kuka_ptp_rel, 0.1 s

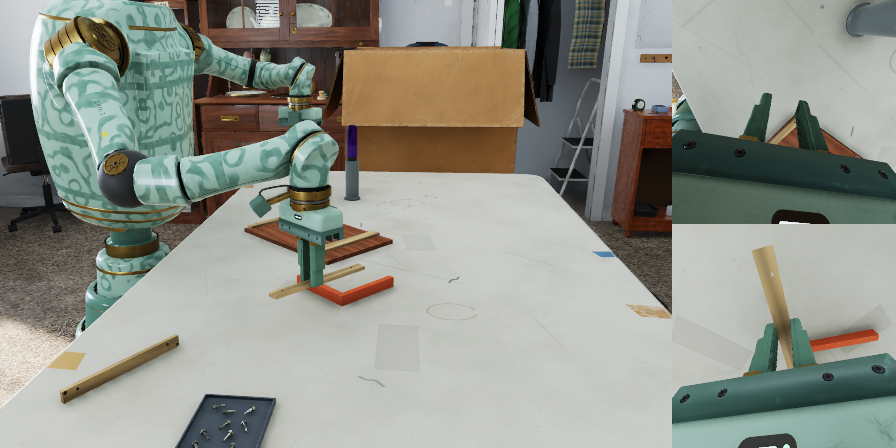R joints 42 40 -20 80 92 -129 8, 514 -414 81, 0 -1 -100, -74 68 -1, 17. L joints 55 67 -56 128 112 -115 -12, 373 298 152, 0 0 -100, 96 -26 0, 30. Torso joints 314. Base. Camera 666 -1310 458, -12 95 -30, 99 12 -1

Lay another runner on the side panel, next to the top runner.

R: PTP_REL {A1 0.16, A2 -0.81, A3 -2.09, A4 2.64, A5 1.10, A6 -1.09, A7 4.48}
R: GRIP(0.2)
